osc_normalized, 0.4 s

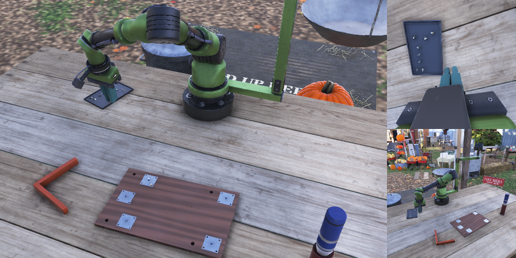R 128 -289 811, -21 1 -98, 11 99 -1, 7. Camera 966 331 1502, -72 -29 -64, -36 93 -1

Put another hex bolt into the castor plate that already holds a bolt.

[0.435, 0.319, 0.001, 0.002, 0.011, 0.803, 0.84]
